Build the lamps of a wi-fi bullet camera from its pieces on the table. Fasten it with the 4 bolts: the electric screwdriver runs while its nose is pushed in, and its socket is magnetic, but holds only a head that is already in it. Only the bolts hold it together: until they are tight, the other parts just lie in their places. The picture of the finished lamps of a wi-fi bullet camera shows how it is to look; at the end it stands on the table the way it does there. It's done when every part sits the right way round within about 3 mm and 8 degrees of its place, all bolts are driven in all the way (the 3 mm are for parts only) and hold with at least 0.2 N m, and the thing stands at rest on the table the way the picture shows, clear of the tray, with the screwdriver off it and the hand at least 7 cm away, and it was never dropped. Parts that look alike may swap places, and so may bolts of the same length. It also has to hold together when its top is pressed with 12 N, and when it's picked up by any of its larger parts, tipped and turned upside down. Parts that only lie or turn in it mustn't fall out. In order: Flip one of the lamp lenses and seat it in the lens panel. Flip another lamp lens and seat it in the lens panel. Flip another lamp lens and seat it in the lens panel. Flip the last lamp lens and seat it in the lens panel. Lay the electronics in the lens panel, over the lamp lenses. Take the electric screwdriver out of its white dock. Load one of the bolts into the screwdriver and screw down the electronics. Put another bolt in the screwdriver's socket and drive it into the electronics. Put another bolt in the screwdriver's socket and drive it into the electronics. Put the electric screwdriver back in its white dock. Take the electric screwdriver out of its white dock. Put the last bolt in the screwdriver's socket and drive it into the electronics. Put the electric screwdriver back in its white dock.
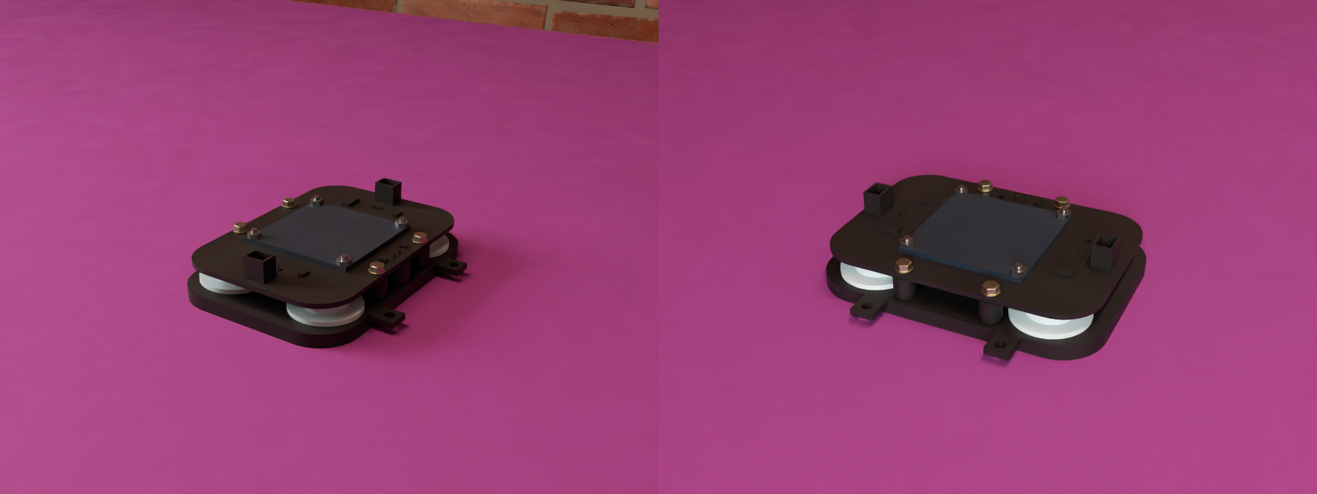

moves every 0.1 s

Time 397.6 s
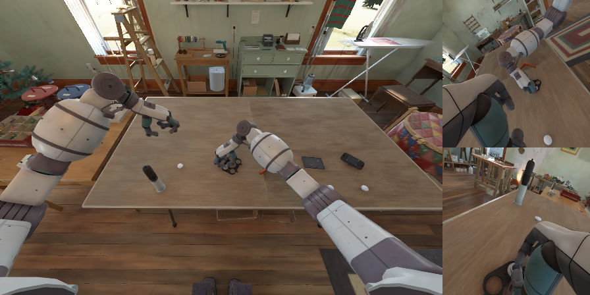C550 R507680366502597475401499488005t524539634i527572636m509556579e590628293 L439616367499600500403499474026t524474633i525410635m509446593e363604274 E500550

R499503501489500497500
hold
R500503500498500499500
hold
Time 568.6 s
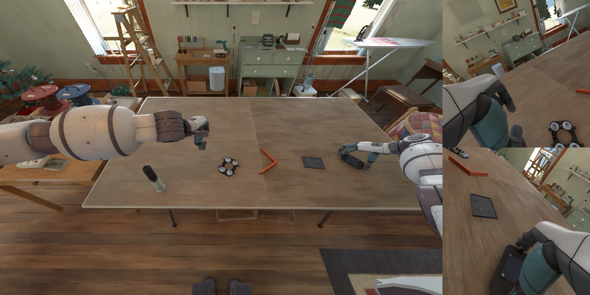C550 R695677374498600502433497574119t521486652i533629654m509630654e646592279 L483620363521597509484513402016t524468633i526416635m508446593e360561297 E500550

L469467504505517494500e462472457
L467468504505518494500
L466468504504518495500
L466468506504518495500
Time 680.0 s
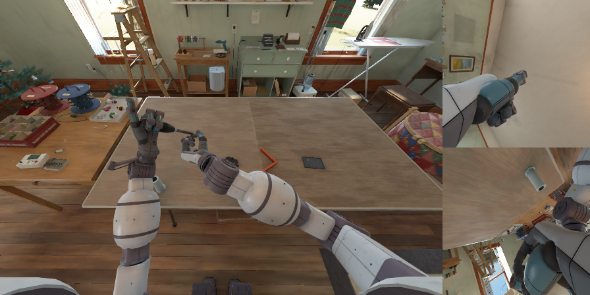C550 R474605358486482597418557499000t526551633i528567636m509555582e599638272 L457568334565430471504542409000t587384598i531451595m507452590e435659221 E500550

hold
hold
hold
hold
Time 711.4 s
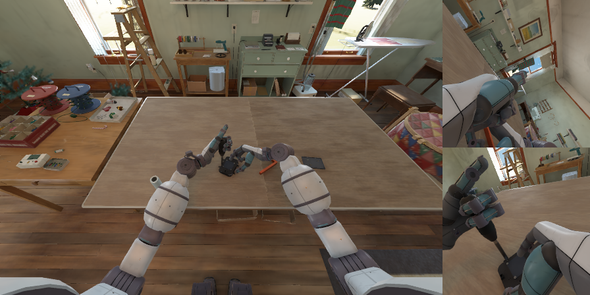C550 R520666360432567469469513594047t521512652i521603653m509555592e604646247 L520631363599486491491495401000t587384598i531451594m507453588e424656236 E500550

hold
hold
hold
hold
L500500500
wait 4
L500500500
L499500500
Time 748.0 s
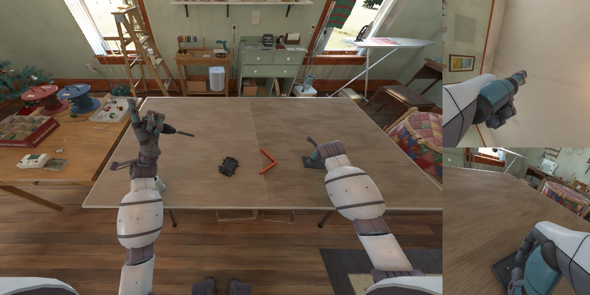C550 R634676373488598516589504546003t524541633i527575635m509554593e624636236 L457569334564429470504541409000t587384598i531453593m507455586e439659222 E500550

R498502506
R496505510499501500500
R495508511
R496509509
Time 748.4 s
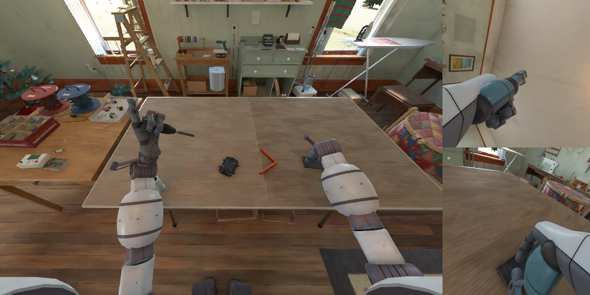C550 R632678376488598515589504545003t524541633i527575635m509554593e622637240 L457569334564429470504541409000t587384598i531453593m507455586e439659222 E500550

R498508505
R499505501
R500502500
R500501499
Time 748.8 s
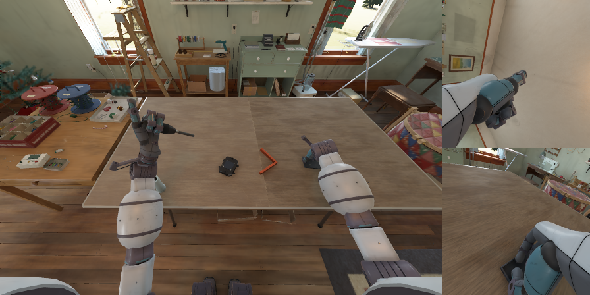C550 R632681378488598515589504545003t524541633i527575635m509554593e621638242 L457569334564429470504542409000t587384598i531453593m507455586e439659222 E500550

hold
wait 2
R500501500
R501504500
R501507500
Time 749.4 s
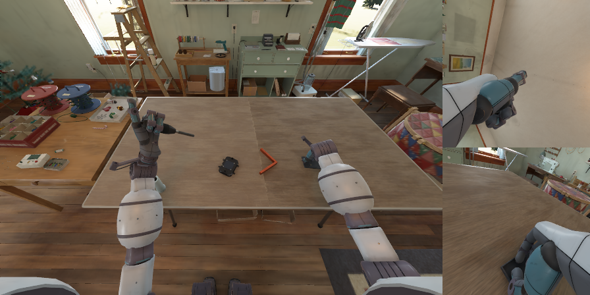C550 R632681378488598515589504545003t524541633i527575635m509554593e621638241 L457569334564429470504541409000t587384598i531453593m507455586e439659222 E500550

R500506500
R500504500
hold
R500503500
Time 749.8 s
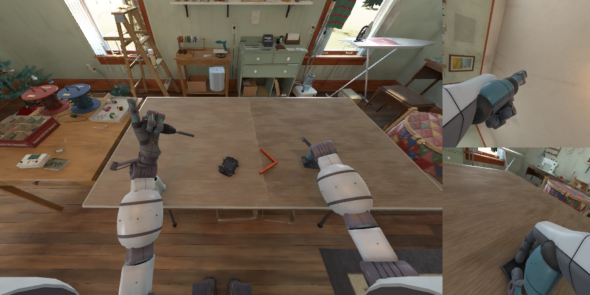C550 R632682378488598516589503545003t524541633i527575635m509554593e620638241 L457569334564429470504541409000t587384598i531453593m507455586e439659222 E500550

Ri499501501
hold
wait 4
Ri499502502e476515502
Rt500503500i500498501
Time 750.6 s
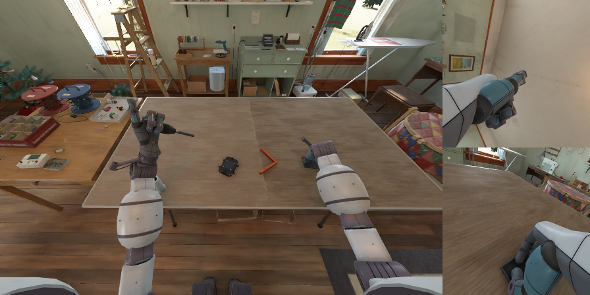C550 R632682378488598516589504545003t524541633i527575635m509554593e617640241 L457569334564429470504542409000t587384598i531453593m507455586e439659222 E500550

Rt500502500i500499500m500500499
R499503500t500504499i501496498m500500497
R499502500t500504498i501496498m500499496
Rm500500496
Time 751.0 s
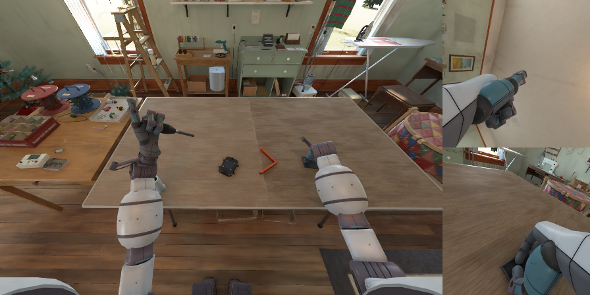C550 R632682378488598516589504545000t524546632i527571634m509553590e614642241 L457568334564429470504541409000t587384598i531453593m507455586e439659222 E500550

R499502500t500503499i500497499m500500496
Rt500501500i500499500m500500496
Rt500501500i500498500m500500496
R500502500t500502500m500500496
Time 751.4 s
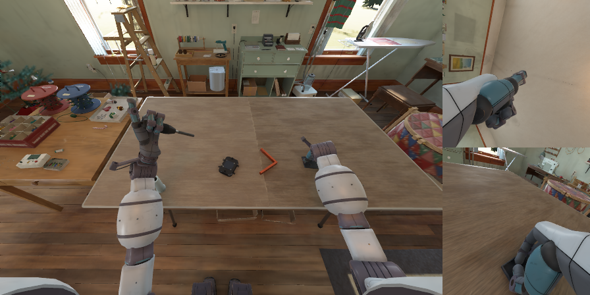C550 R632682378488598516589504545000t524547631i527569633m509554584e614642242 L457568334564429470504542409000t587384598i531453593m507455586e439659222 E500550

Ri500498500m500500496
Rt500502500i500498500m500500496
Rt500502500i500498500m500501497
Ri500498500
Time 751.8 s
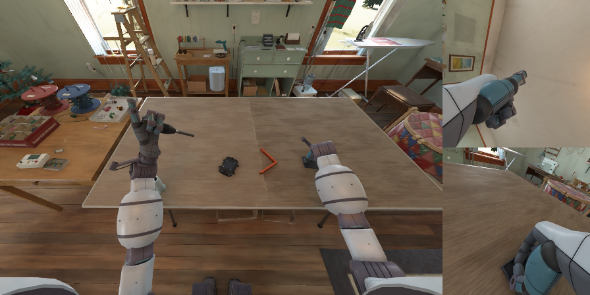C550 R632682378488598516589504545000t524549632i528568634m509554580e614642242 L457569334564429470504542409000t587384598i531453593m507455586e439659222 E500550

R499503500m500502499
Rt500502499i500497499m500501499
hold
hold
hold
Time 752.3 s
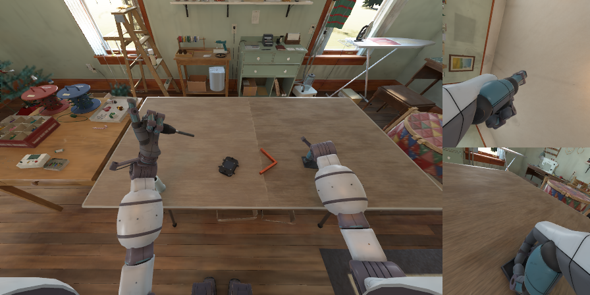C550 R632682378488598516589503545000t524549632i528568634m509556579e614642242 L457569334564429470504542409000t587384598i531453593m507455586e439659222 E500550

Rt501503499
hold
hold
Ri500498500
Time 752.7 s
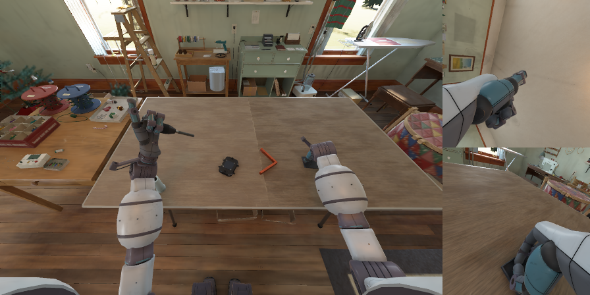C550 R632682378488598516589503545000t524549632i528568634m509556579e614642242 L457569334564429470504542409000t587384598i531453593m507455586e439659222 E500550

R500502500
R500501499
R500499500i500497499
R499495500
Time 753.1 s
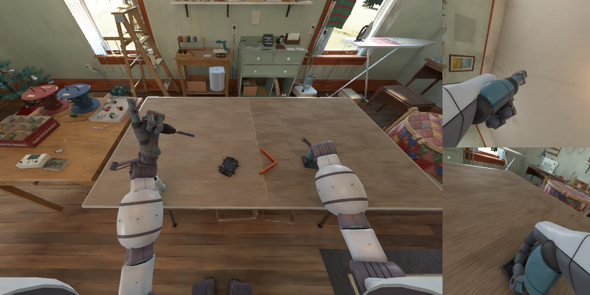C550 R632682378488598515589504545000t524549632i528568634m509556579e614642242 L457569334564429470504541409000t587384598i531453593m507455586e439659222 E500550

R500494500
R500496500t500503499
hold
hold
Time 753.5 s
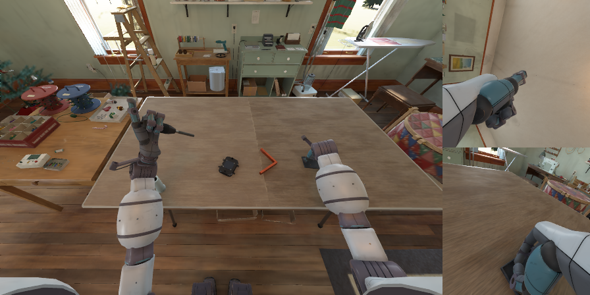C550 R632680378488598515589504545000t524550632i528567634m509556579e614641242 L457568334564429470504542409000t587384598i531453593m507455586e439659222 E500550

Ri500497499
hold
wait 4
R501500499
hold
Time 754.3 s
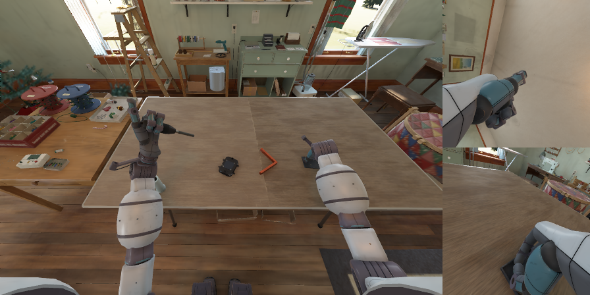C550 R632680378488598515589504545000t524550632i528566634m509556579e615641242 L457568334564429470504541409000t587384598i531453593m507455586e439659222 E500550

R500499500
hold
R500500500
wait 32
Rt501504498i501496498m500500501
R500499500t502509496i502492496m500500502
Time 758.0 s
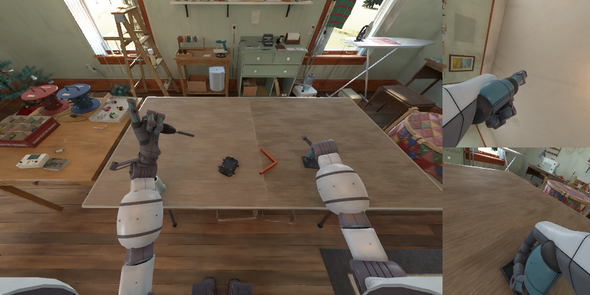C550 R632680378488598515589504545000t524550632i528566634m509556579e615641242 L457569334564429470504541409000t587384598i531453593m507455586e439659222 E500550

R500497500t502513493i502488493m500500501
R500493501i502488493
R501490500m500500499
R502486499t502512494
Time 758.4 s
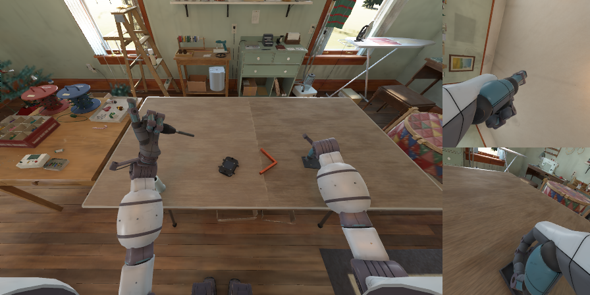C550 R632677378488598515589504545000t524552631i530565634m509556579e615641242 L457569334564429470504541409000t587384598i531453593m507455586e439659222 E500550

R503484497
R503485494t502507497i500493496m500499503
R503490490t501497500i499502499m500498509
R503497489500500500500t500490502i498509501m500500510
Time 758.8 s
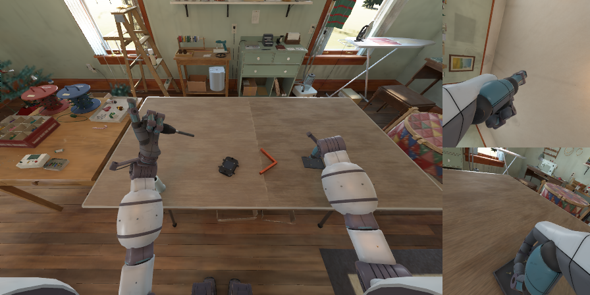C550 R633672375488598515589504545000t524550632i528567634m509554585e617640241 L457569334564429470504541409000t587384598i531453593m507455586e439659222 E500550

R503503490t501490502i499509501m500500508
R501507494t500493501m500500506
R500509498
R500508500
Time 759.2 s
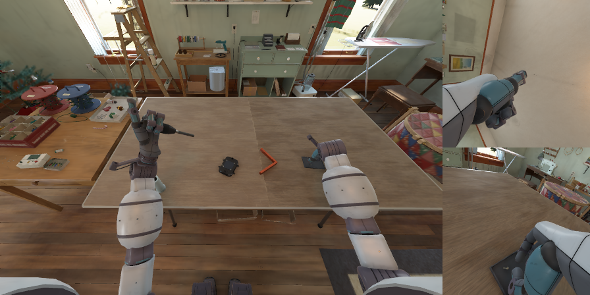C550 R634674373488598516589504545002t524542633i527575635m509554593e617641238 L457569334564429470504541409000t587384598i531453593m507455586e439659222 E500550

R500505500
R500502500
hold
hold
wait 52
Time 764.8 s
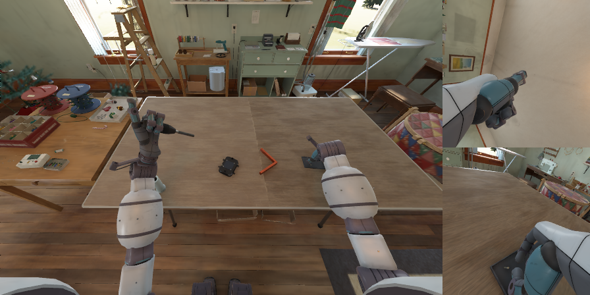C550 R634675373488598515589504545003t524541633i527575635m509554593e617641237 L457569334564429470504541409000t587384598i531453593m507455586e439659222 E500550

R500501501501499499500
R499503504501496499500
R498505507502492498500
R497506509502490497500e510494497
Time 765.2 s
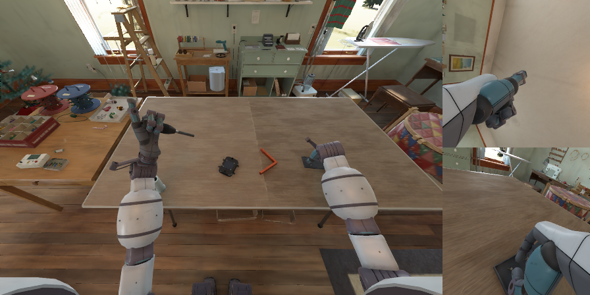C550 R633677375489598516585501552003t524541633i527575635m509554593e618640237 L457569334564429470504541409000t587384598i531453593m507455586e439659222 E500550

R497507509502489497500
R498506508503490497500
R498507505502494498500
R499507502501497500500
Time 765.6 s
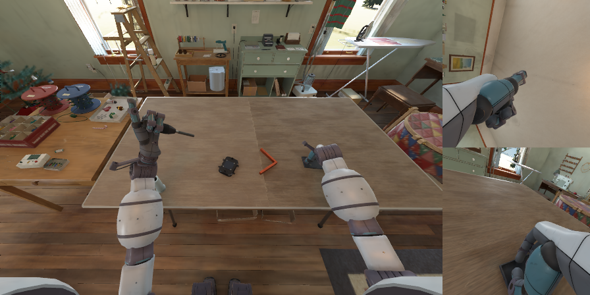C550 R632680378491598517579496562003t524541633i527575635m509554593e621639236 L457569334564429470504541409000t587384598i531453593m507455586e439659222 E500550

R500504501
hold
hold
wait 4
R500503500
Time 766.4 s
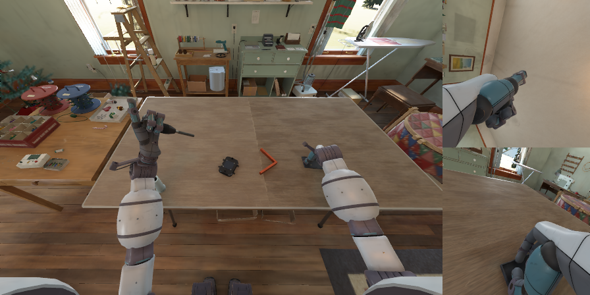C550 R632681378490598518578497562003t524541633i527575635m509554593e621639236 L457569334564429470504541409000t587384598i531453593m507455586e439659222 E500550

R500506499
R500506499
R500504500
hold
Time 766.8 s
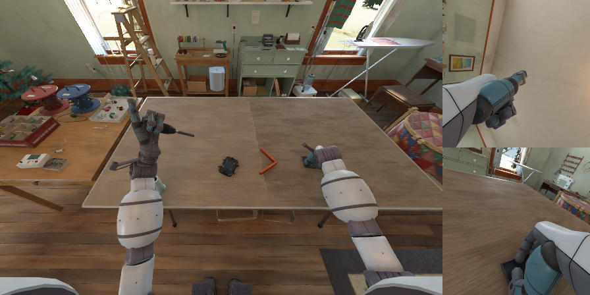C550 R633682378490598518578496562003t524541633i527575634m509554593e620639236 L457569334564429470504542409000t587384598i531453593m507455586e439659222 E500550

Ri499501501
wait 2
Ri499501502
Ri499502502
hold
R500503499i499502502
Re478514501
Rt500503500i500499501
